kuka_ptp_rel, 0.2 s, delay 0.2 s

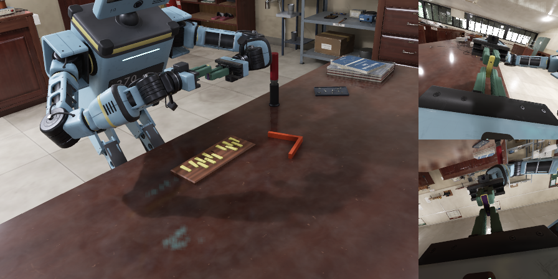R joints 97 35 -55 95 -42 44 -58, 550 -14 332, 0 100 0, -100 0 0, 10. L joints 107 39 -74 94 -20 37 -78, 550 6 305, 0 -100 1, -100 0 0, 12. Torso joints 356. Base. Camera 1441 -793 731, -66 57 -48, 68 72 -8

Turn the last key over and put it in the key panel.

R: PTP_REL {A1 -0.03, A2 0.02, A3 0.04, A4 -0.04, A5 0.03, A6 0.07, A7 -0.05}
R: GRIP(26.2)
L: GRIP(0.0)
